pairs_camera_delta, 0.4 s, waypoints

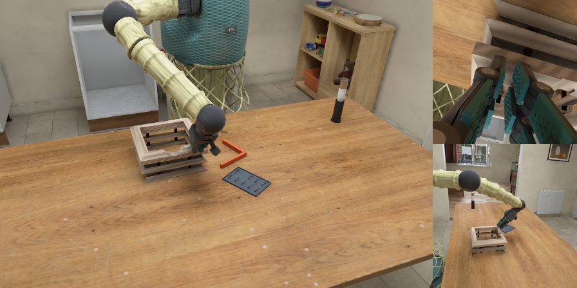R -68 2 1280, -23 32 92, -94 18 -29, 11. Base. Camera 816, 1 -84 -54

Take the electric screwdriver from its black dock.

position x=+3 y=-12 z=-6 grip=+4 | base forward=+0 left=+0 turn_left=-0.1
